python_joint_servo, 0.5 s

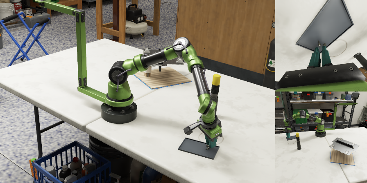R joints 59 59 -58 90 42 97 -143, 44 -469 793, 40 4 -92, 34 92 19, 11. Camera -1131 -1054 1618, 69 58 -43, 65 -76 3
arm.servo_j([1.027, 1.036, -1.005, 1.565, 0.737, 1.686, -2.496])
arm.gripper.move(0.011)

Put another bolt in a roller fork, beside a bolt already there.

arm.servo_j([1.022, 1.067, -1.009, 1.562, 0.771, 1.678, -2.470])
